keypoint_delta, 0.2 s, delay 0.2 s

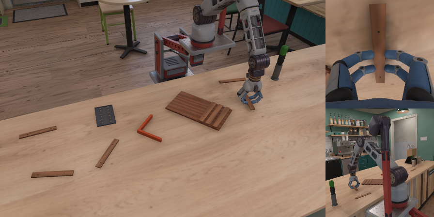R 466 916 1103, 0 100 0, 100 0 9, 19, tips 18 -18 129, 18 17 130, -18 17 130, -18 -18 130. Base. Camera 928, 0 66 75, 100 0 0

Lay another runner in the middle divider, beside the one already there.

R483486500516500513484500487t500507496i500487493m500486493r500516492 B500500500
